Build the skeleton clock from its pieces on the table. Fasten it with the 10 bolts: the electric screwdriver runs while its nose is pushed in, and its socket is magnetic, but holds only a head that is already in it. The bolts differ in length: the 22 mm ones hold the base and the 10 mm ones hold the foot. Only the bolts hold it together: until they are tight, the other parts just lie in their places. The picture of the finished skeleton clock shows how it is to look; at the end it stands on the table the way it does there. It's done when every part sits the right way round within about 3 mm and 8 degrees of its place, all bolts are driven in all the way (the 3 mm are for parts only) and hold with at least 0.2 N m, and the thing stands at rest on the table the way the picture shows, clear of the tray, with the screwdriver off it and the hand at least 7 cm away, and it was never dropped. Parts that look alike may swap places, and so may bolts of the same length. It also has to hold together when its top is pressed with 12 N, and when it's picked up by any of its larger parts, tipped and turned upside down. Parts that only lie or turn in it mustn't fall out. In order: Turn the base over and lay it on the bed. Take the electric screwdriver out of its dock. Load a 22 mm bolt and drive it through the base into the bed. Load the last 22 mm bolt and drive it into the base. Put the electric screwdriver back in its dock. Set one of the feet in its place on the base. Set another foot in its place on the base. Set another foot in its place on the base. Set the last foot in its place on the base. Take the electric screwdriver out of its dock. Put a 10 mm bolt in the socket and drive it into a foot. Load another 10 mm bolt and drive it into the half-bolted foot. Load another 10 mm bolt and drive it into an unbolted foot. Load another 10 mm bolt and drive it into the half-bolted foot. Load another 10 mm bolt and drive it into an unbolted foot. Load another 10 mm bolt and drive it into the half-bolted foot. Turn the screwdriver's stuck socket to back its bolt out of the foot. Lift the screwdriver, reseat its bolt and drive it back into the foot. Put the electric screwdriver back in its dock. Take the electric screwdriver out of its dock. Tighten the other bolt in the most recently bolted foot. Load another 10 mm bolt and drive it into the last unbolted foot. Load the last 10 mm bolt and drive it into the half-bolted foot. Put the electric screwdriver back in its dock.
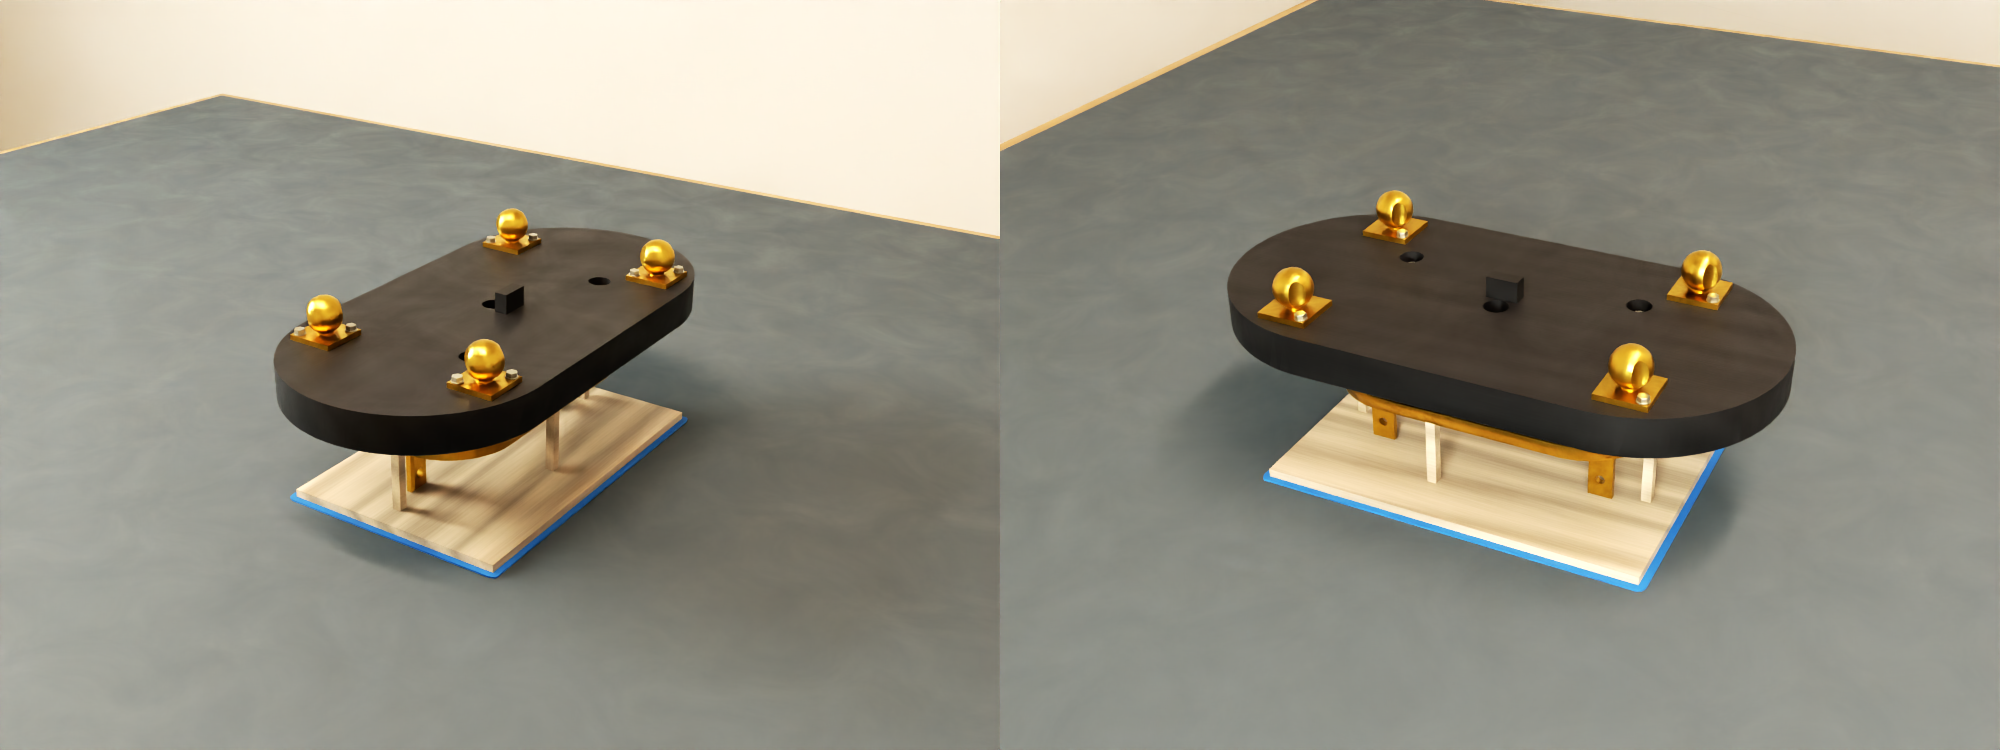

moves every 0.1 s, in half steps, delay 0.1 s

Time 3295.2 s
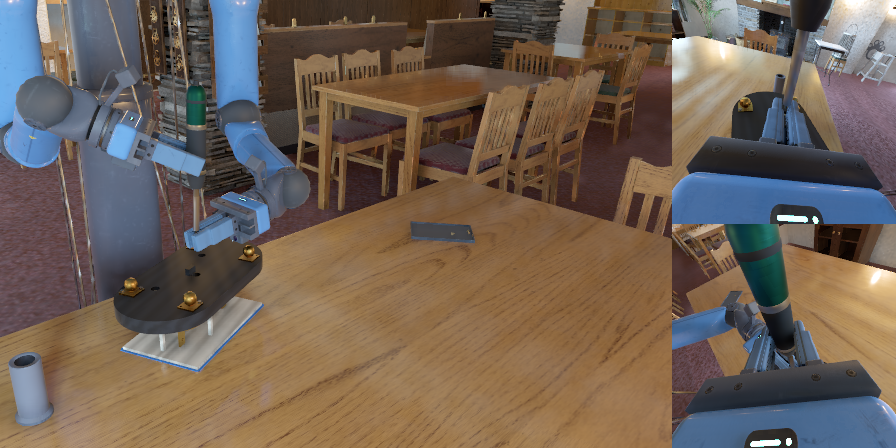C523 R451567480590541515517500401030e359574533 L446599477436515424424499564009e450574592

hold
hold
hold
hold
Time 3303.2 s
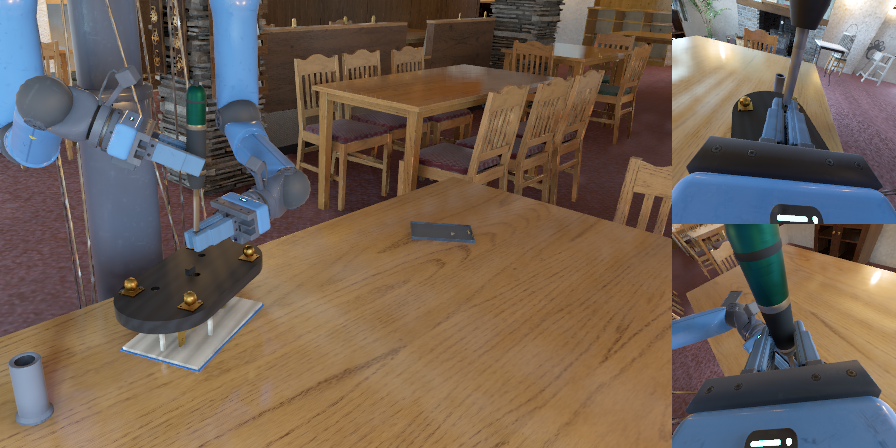C523 R451567480590541515517500401030e359574533 L446599477436515424424499564009e450574592

hold
hold
hold
hold
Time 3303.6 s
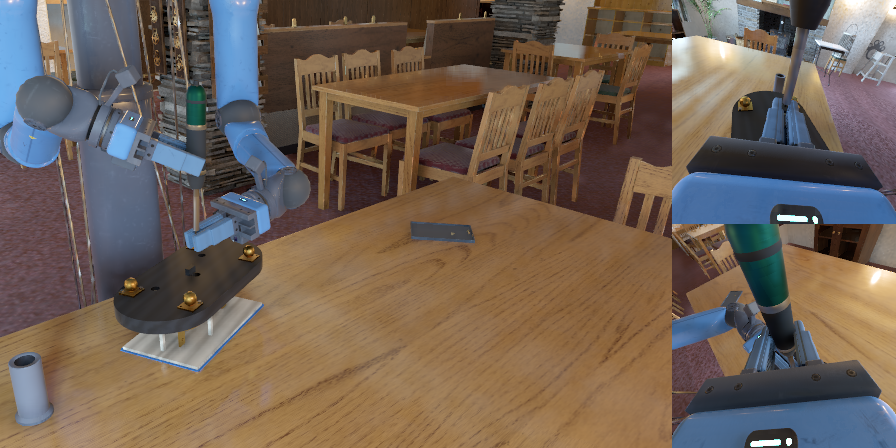C523 R451567480590541515517500401030e359574533 L446599477436515424424499564009e450574592

hold
hold
hold
hold
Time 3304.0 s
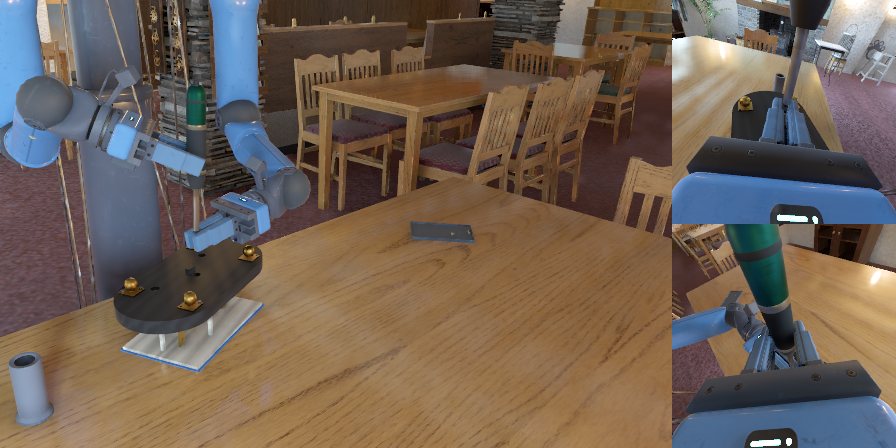C523 R451567480590541515517500401030e359574533 L446599477436515424424499564009e450574592

hold
hold
hold
hold
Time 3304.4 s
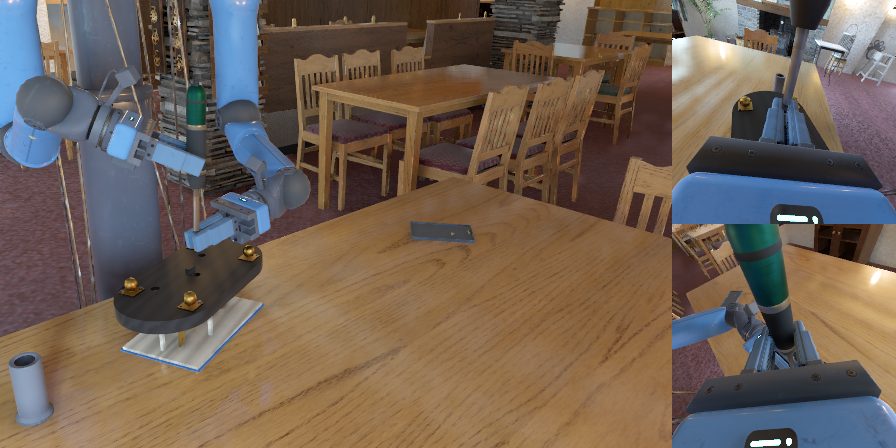C523 R451567480590541515517500401030e359574533 L446599477436515424424499564009e450574592

hold
hold
hold
hold
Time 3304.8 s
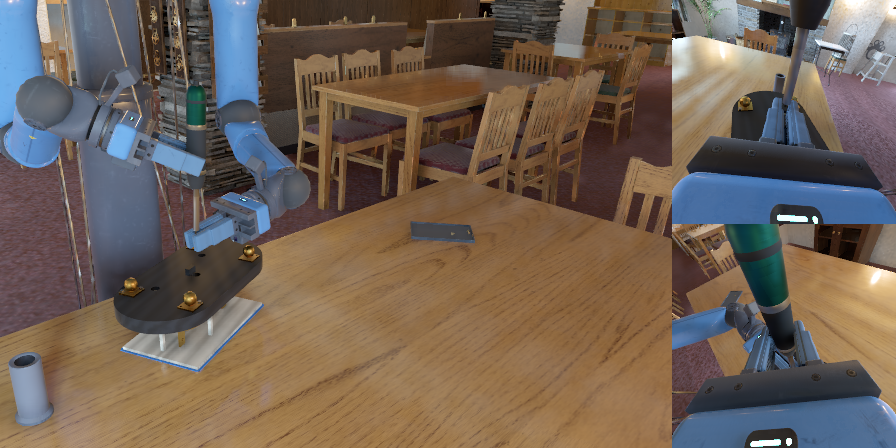C523 R451567480590541515517500401030e359574533 L446599477436515424424499564009e450574592

hold
hold
hold
hold
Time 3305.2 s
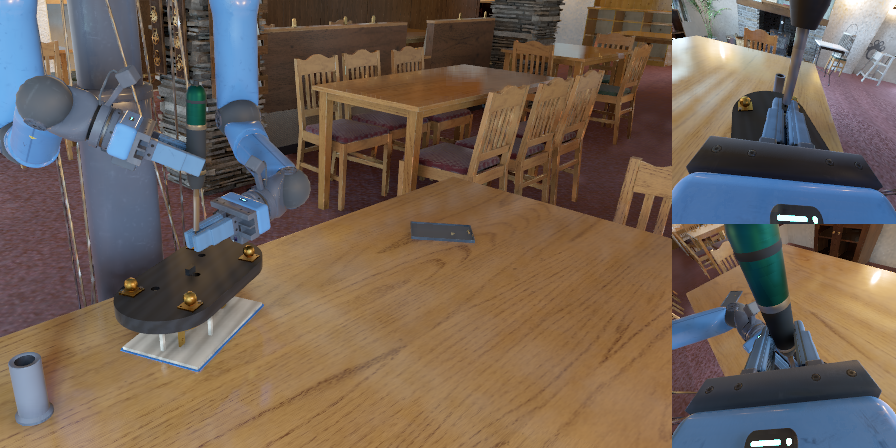C523 R451567480590541515517500401030e359574533 L446599477436515424424499564009e450574592

hold
hold
hold
hold
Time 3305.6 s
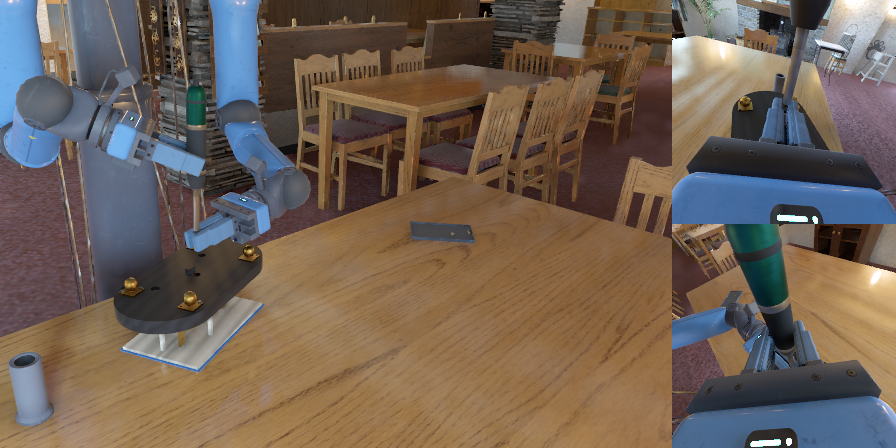C523 R451567480590541515517500401030e359574533 L446599477436515424424499564009e450574592

hold
hold
L500500500500500500491
hold
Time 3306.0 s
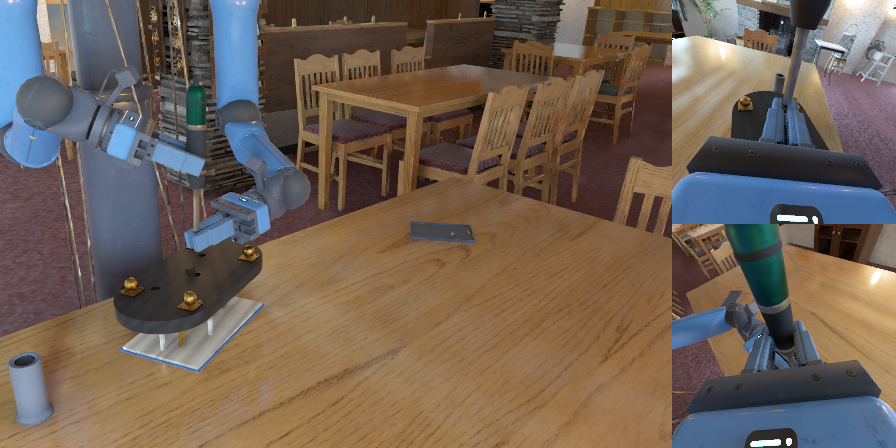C523 R451567480590541515517500401030e359574533 L446599477436515424424499564009e450574592

hold
hold
hold
hold
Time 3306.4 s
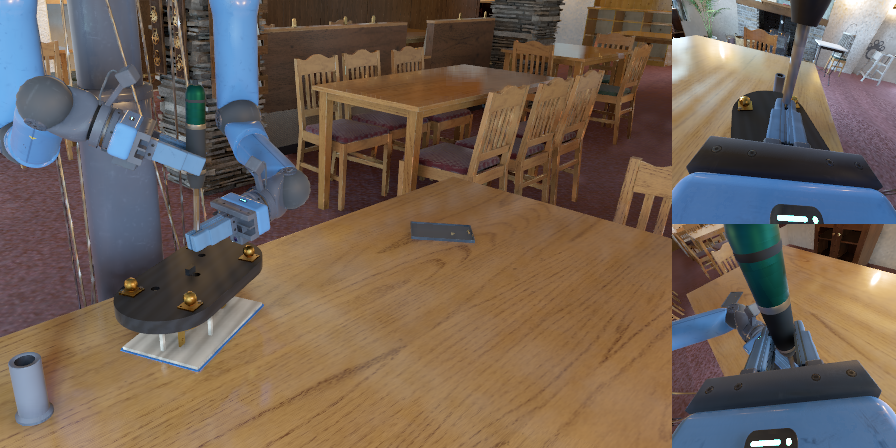C523 R452567480590540516517500402030e359574533 L446599477436515425424499564003e450574592

hold
R498502500
hold
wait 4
R500500500
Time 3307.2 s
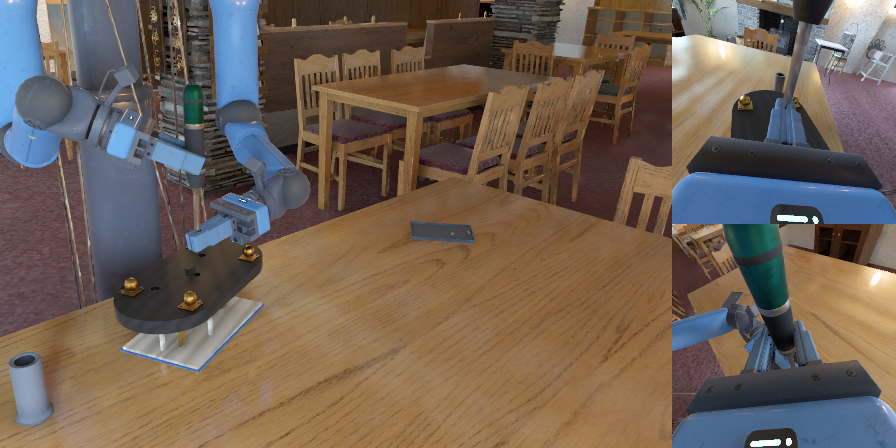C523 R451567480590540516517500401030e359574533 L446599477436515425424499564002e450574592

R500496500
R500494500
R500492500
R500490500
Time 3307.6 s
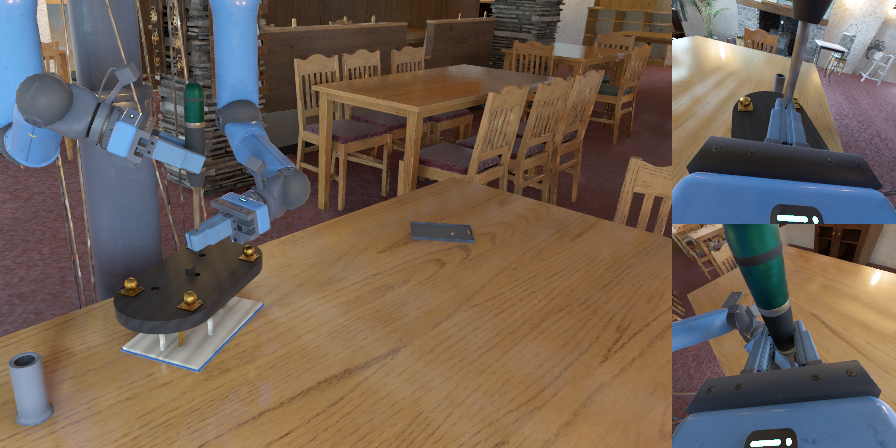C523 R451566480590541516517500401030e359574533 L446599477436515424424499564002e450574592

R500488502
R500488500
R500490500
R500490500
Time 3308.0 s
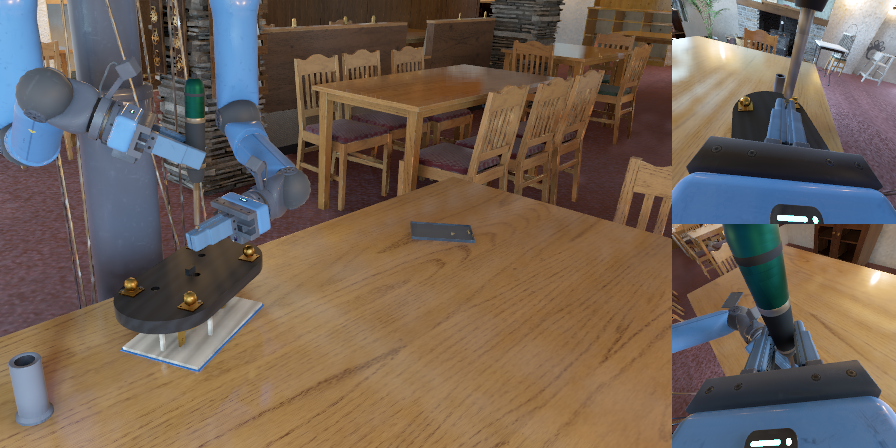C523 R452565480590541515517500401030e360574532 L446599477436515424423499564002e450574592

R500490500
hold
R498494500
hold
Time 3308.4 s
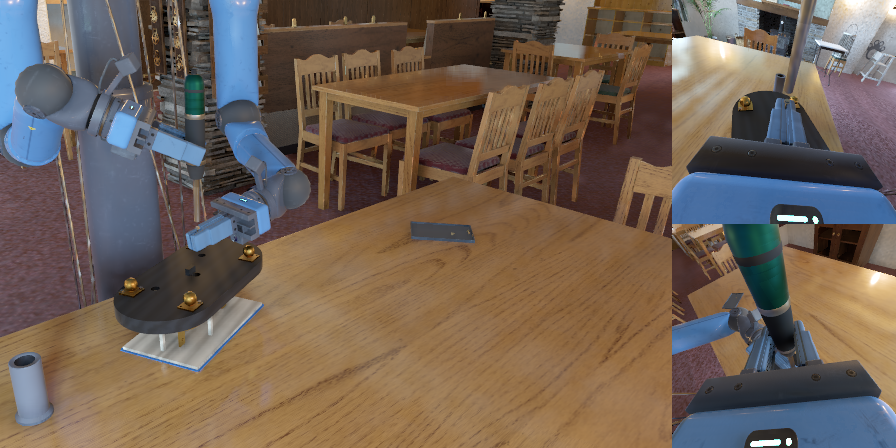C523 R452563480590541515517500401030e360574531 L446599477436515424424499564002e450574592

hold
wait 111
R500502500
R500504500
R500506502
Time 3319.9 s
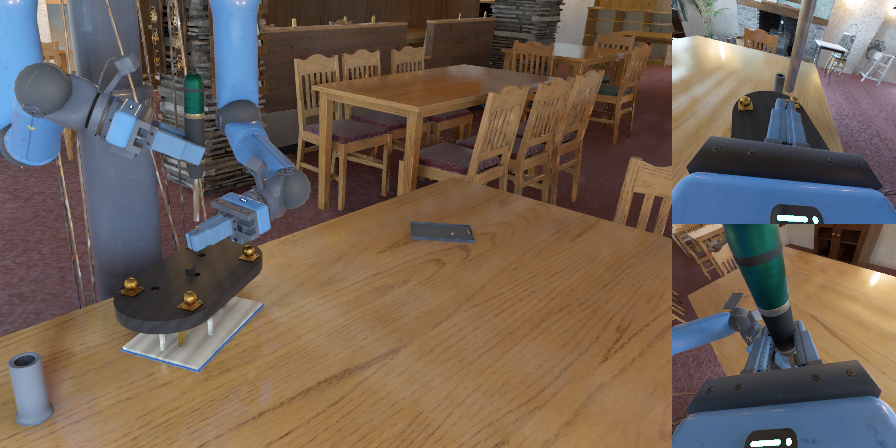C523 R452563479590541515517500401030e360574531 L446599477436515424424499564002e450574592

R500506502
R500504502
R498504502
R498504500
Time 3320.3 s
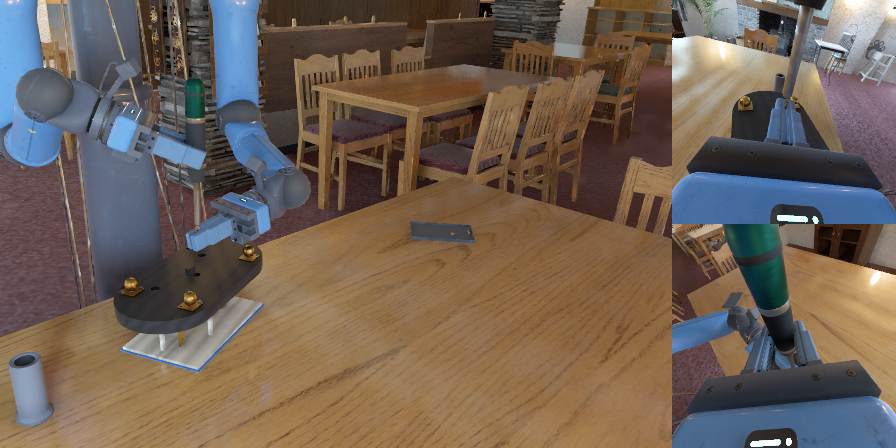C523 R452565480590541515517500401030e360574532 L446599477436515424424499564002e450574592

R500502500
R500500500
R500502502
R498502502
